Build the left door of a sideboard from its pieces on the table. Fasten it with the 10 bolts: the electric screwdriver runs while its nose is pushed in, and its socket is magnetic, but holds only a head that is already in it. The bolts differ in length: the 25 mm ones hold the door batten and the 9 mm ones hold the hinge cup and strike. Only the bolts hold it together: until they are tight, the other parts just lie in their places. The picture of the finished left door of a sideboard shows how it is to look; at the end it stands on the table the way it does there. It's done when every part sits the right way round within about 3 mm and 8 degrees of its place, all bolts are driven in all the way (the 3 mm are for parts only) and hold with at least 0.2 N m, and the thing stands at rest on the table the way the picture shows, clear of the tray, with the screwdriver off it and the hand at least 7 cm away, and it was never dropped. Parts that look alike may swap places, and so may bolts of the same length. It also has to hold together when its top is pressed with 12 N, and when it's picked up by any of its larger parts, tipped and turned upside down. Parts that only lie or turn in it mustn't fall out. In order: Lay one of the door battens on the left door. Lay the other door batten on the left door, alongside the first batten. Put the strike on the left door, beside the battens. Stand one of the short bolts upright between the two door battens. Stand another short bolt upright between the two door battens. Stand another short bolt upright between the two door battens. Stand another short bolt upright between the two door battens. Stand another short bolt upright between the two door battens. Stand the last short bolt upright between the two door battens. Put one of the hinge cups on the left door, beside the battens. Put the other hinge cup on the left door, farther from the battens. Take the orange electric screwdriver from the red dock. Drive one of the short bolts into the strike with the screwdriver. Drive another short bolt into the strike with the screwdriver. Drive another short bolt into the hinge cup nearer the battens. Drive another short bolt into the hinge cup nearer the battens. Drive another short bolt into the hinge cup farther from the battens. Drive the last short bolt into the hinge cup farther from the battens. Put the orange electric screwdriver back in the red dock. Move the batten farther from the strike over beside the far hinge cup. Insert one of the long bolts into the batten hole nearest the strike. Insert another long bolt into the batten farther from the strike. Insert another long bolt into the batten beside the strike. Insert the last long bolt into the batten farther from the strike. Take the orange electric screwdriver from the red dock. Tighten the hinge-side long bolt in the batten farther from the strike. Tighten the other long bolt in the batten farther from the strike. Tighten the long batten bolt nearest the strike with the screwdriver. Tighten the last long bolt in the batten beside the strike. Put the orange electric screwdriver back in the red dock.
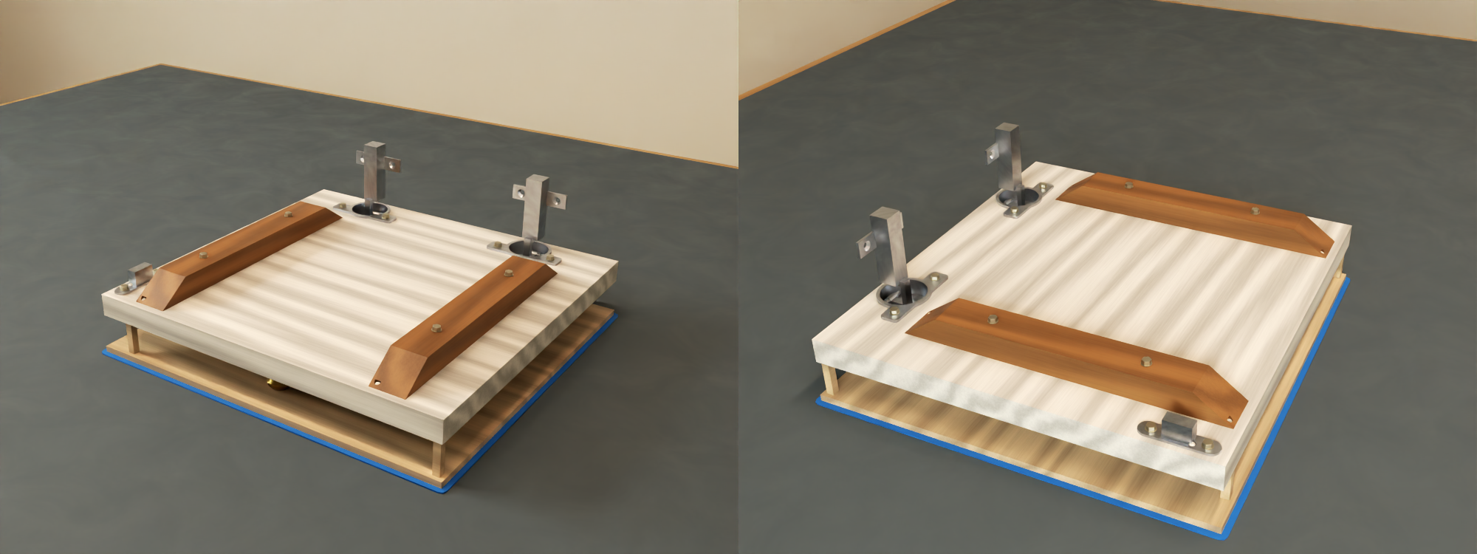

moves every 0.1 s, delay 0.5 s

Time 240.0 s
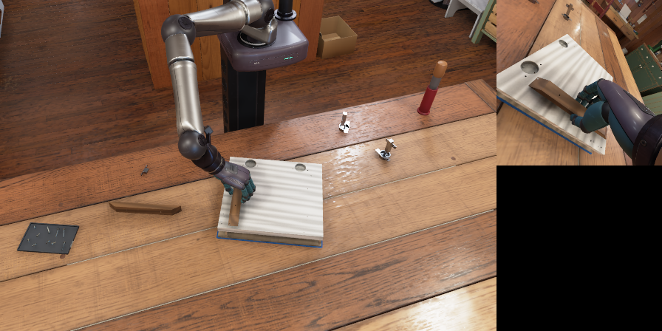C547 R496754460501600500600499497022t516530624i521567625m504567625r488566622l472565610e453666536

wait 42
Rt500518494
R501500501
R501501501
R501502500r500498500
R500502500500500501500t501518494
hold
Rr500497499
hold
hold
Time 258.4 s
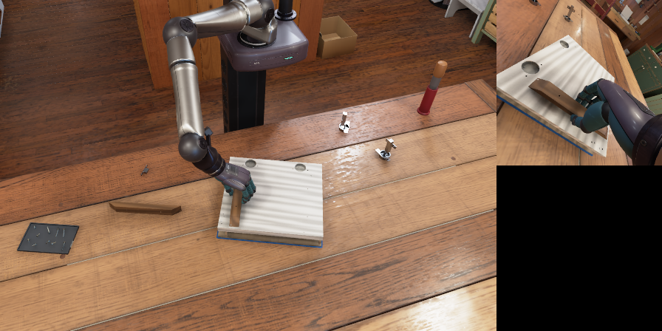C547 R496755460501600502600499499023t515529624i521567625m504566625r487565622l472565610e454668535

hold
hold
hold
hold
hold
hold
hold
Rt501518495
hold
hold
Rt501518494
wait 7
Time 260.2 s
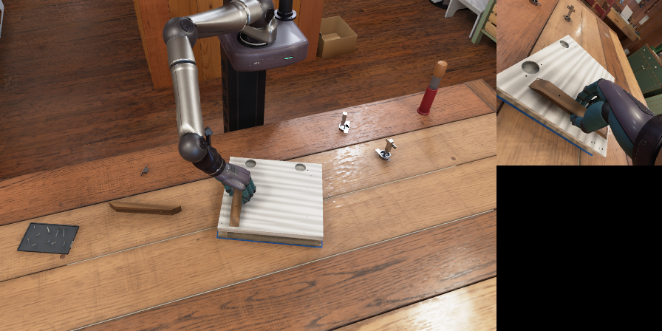C547 R496755460501600502600499499023t515529624i521567625m504566625r487565622l472565610e454668535

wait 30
Rt502518495
hold
hold
hold
hold
Rt501518494
R500499501
R500498501
hold
hold
hold
hold
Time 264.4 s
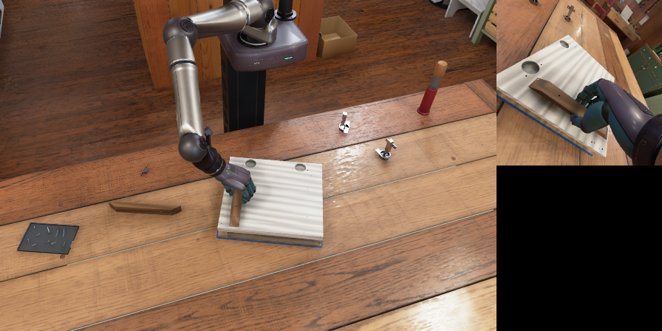C547 R496755460501600502600499499023t516529624i521567625m504566625r487565622l472565610e454668535

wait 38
Ri500488496
hold
hold
hold
hold
hold
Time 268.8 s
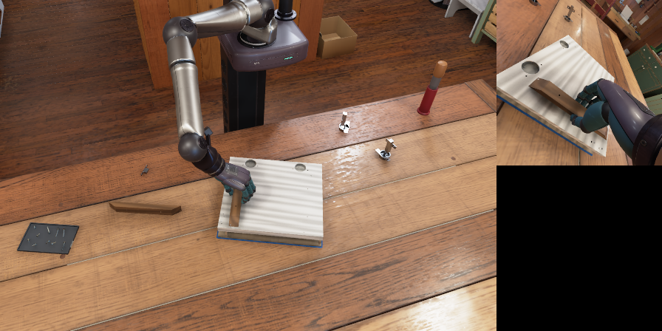C547 R496754460501600502600499499023t516529624i521567625m504566625r487565622l472565610e454667535

hold
hold
hold
Ri500489497
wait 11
R501499502
R501500502
R501501501
R500501501
hold
hold
hold
hold
hold
Rt500518494
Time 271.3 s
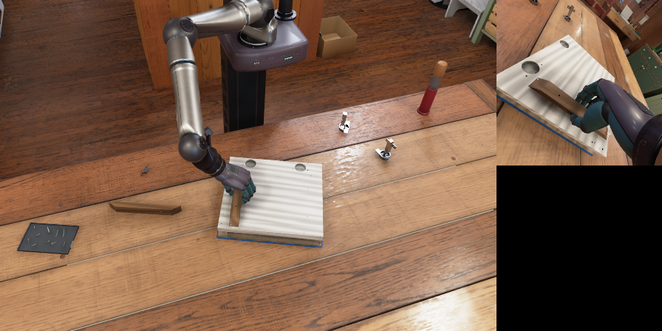C547 R496755460501600502600499499023t516529624i522567625m504566625r487565622l472565610e454668535

hold
hold
hold
hold
hold
hold
hold
hold
hold
hold
hold
hold
Ri499488497
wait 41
Rt500510497i500493498m500498499r500498499
Rt500501500i500499500m500499500r500499500
Rt500498500i500502500m500502500r500502500l500502500
Rt500497500i500504500m500504500r500505500l500505500
Rt500491500i500509500m500510500r500510500l500514500
Rt499490500i500509500r500511499
Ri500505500m500505500r500507499
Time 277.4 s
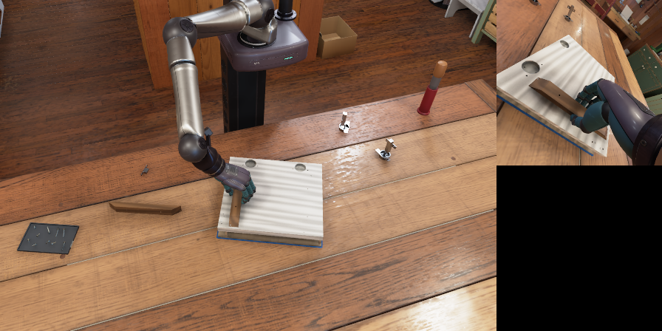C547 R496755460501600502600499499025t516528624i521567625m504567625r487565622l472565610e454668535

Rt500497500
Rt500499500
hold
Rm500500501
hold
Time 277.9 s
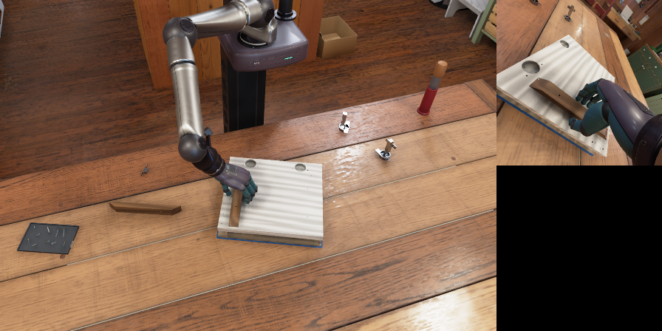C547 R496755460501600502600499499044t515518624i521577626m504576625r487577621l472579610e454668535

R501497501
R501491501
R501482501
R501471501
R500466502
R500467502
R501475501
R501486501
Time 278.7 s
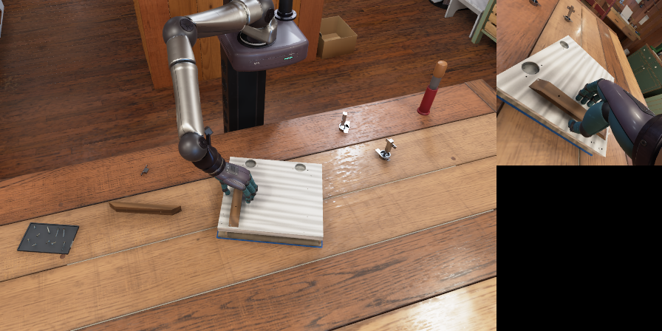C547 R496753460501600502600499499045t515517624i521577625m504576626r487577621l472579610e454666535

hold
hold
hold
R501499501
hold
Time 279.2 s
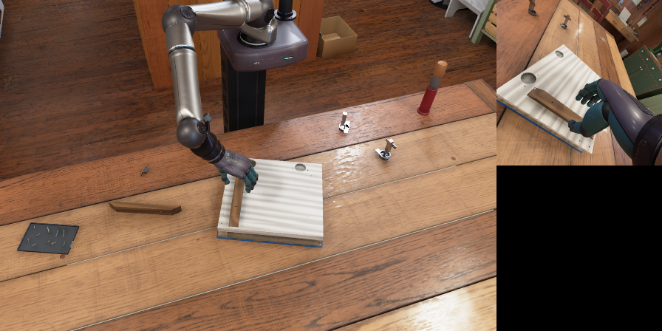C547 R496741460501600501600499499045t515517624i521577625m504576626r487577621l472579610e454659537

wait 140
R500492501
R498484501500501501500t500498501i500502500m500502500r500502500l500502500
R490477502500505501500
R481476502500511501500t500497500i500503500m500504500r500503500l500503500e490486516
R472483502500517500500
R467491501500521500500t500498500i500502500m500503500r500503500l501503499
R465498501500523500500t500498500i500502500
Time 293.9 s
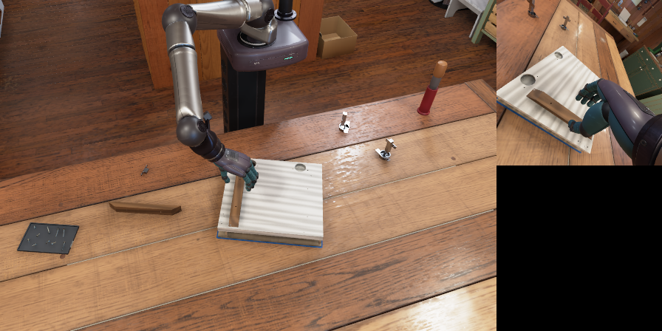C547 R496739460501600502600499499045t515516624i521577625m504577626r487577621l472580610e454658537

R464501500500523501500t500497500i500503500m500502500r500503500l500503500
R465502501499523501500m500502500
R465504501499524501500t500497500i500503500m500503500r500503500l500502500
R464506502499524500500
R463507501500524500500t500498500i500502500l500502500
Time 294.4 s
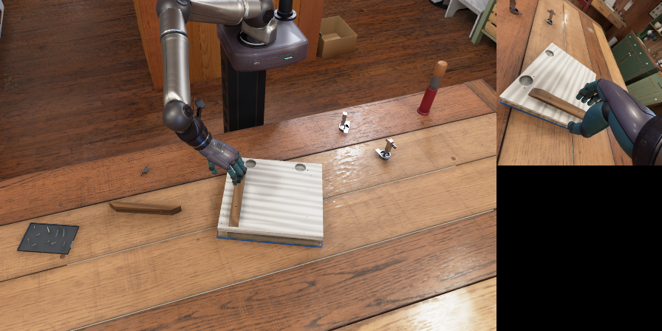C547 R483733460501600502596500472053t515513625i521581625m504581626r487582621l473584609e449652545

R463507500500524500500
R463508500500524501500t500499500m500501500r500501500
R463508501500523501500t500499500
R463509502499523501500
R463510501499524501500
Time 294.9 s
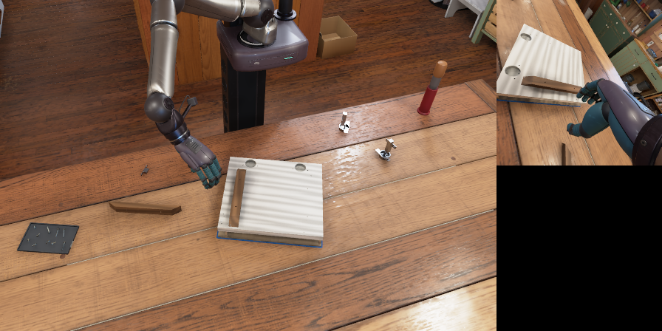C547 R469735459501600501582500443060t515510625i521584625m504584626r487585621l472587609e444649553

R463511501499524501500
R463513500500524501500
R463514501500524501500
R464516501500523501500
R465517501499523501500
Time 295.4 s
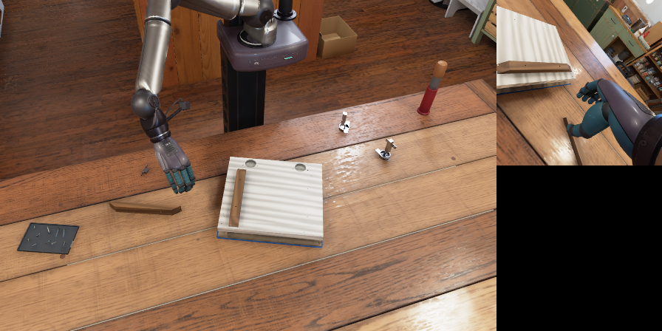C547 R452739459500600500557500418061t515509625i521585625m504585626r487586621l472588609e442647558

R467520501499522501500
R471524502500520501500
R480526502500514501500
R489527501
R496523501
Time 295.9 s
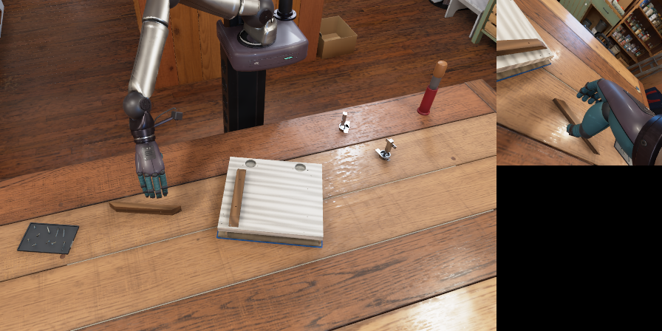C547 R435747459500600500521500402061t515509625i521585625m504585626r487586621l472588609e442647558

R499519501
R500512501
R501506501
hold
hold
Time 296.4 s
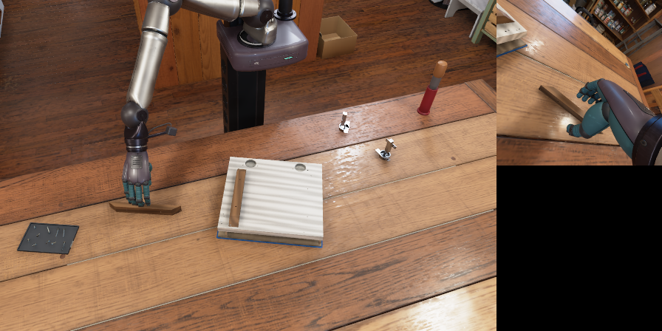C547 R428758459500600500505500400061t515509625i521585625m504585626r487586621l472588609e442652554

hold
hold
hold
hold
hold
hold
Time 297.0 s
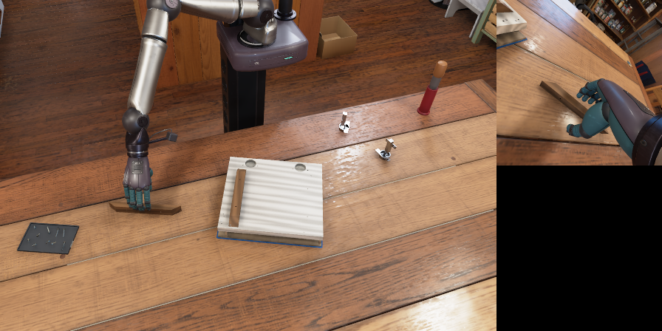C547 R428760459499600500505500400061t515509625i521585625m504585626r487586621l472588609e441654553

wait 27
R500500501500501500500
R500503501500504500500
R500507500500507500500
R501509500499508500500
R500509501499508500500
R501506504499506500500
R501502508500503500500
R501499510
R500497511
R501496511
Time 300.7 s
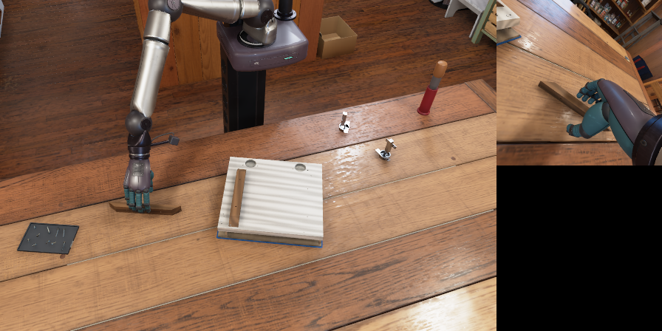C547 R428764458500600500495500400061t515509625i521585625m504585626r487586621l472588609e443654551

R501496511
R501496512
R501497512
R498498510
R494498506
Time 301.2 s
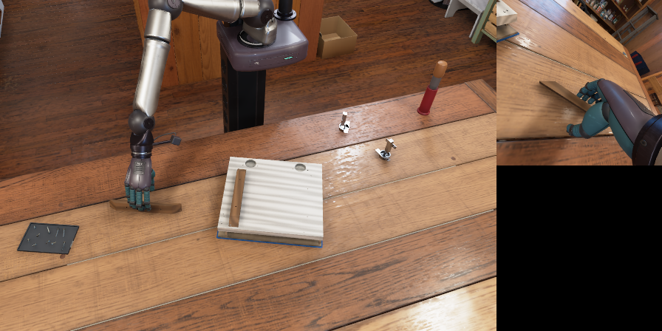C547 R428764462500600500494500400062t515509625i521585625m504585626r487586621l472588609e443652553

R489498502
R486499498
R484499496
R483498495
R483497494
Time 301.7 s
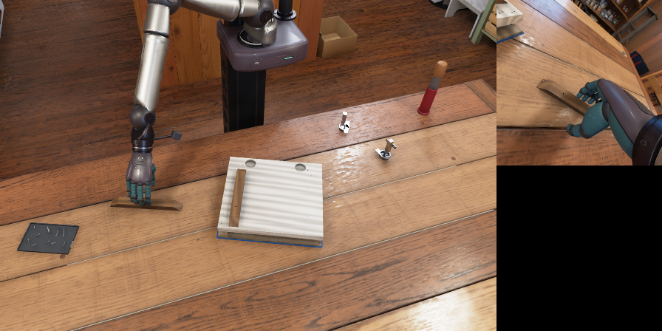C547 R427763466500600500494500400062t515509625i521585625m504585626r487586621l472588609e441650556

R483497494
R484498495
R484498496
R489498498
hold
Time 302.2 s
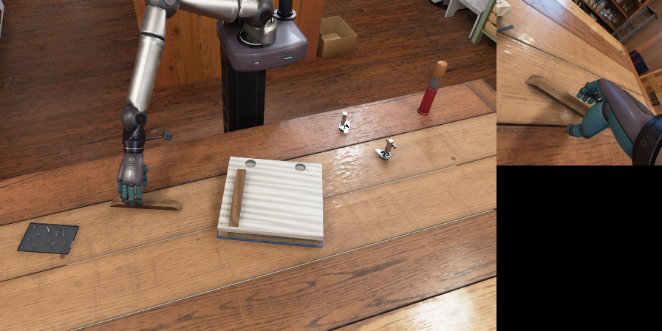C547 R419762464500600500494500400062t515509625i521585625m504585626r487586621l472588609e440654556

hold
hold
hold
hold
hold
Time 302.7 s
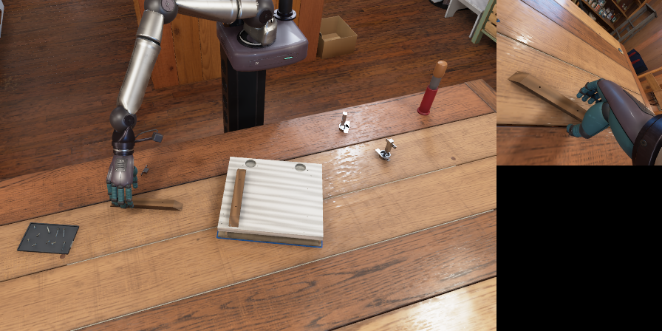C547 R414762462500600500494500400062t515509625i521585625m504585626r487586621l472588609e439658556

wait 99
Rt500501500i500499500m500499500r500498500l500499500
R500500500500499500500t500505500i500495500m500495500r500495500l500495500
R500501498500496500500r500495500
R500501496500493500500i500495500m500495500r500495500l500496500
R501502495500491500500t500504500i500495500m500495500r500495500l500496500
R501504497500493500500t500504500l500496500
R500508499t500500499i500499500m500499500
R501511500t501509499i500495499m500497499
R501513500t501518497i499490498m500494498
R501510500t501521496i499489498
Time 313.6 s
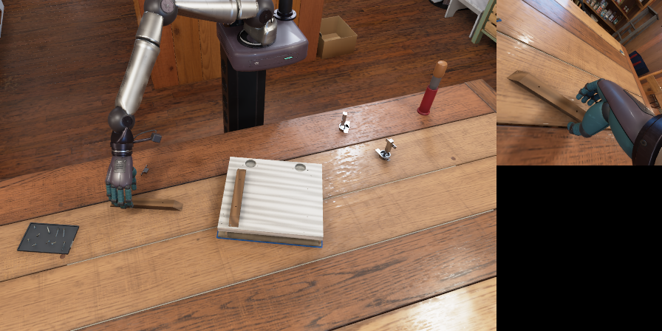C547 R414763461500600500501500400050t515514625i521579626m504579626r487579621l472582609e438661556

Rt499495501i500504501m500502501
Rt499487502i501508501
Rt499484502i501508501m500504501
Rt500494501i500503500
R501499501t500499500
